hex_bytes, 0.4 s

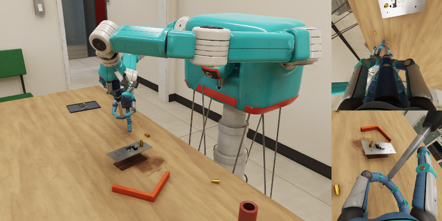R -160 458 1023, -2 50 -87, -97 20 14, 0, tips 0 -5 111, 83 0 119, 0 5 111, -82 0 119. L -164 313 941, 1 87 50, -22 49 -85, 23, tips 0 17 122, 19 0 122, 0 -19 122, -18 0 123. Base. Camera 1315, 0 38 92, 100 -1 0

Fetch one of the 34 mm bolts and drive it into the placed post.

800800800800800800FFF8007EE80883B8007DD80080D80E7D58007E77FC7F67E2800800800EF6800800800800800800800800800800800800800800800
